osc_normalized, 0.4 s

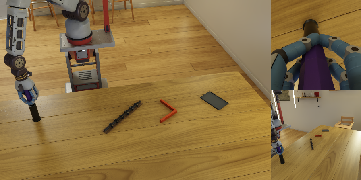R 637 -301 143, 6 8 -100, 27 96 9, 0, tips 22 0 143, 18 9 146, -18 4 143, -18 -6 146. Base. Camera 1806 4 1125, -74 17 -64, 22 98 1

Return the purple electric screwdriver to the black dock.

[0.020, 0.002, -0.019, 0.000, 0.000, 0.000, 1.00, 0.000, 0.000, 0.000, 0.000, 0.000, 0.000, 0.000, 0.000, 0.000, 0.000, 0.000, 0.000, 0.000, 0.000, 0.000]
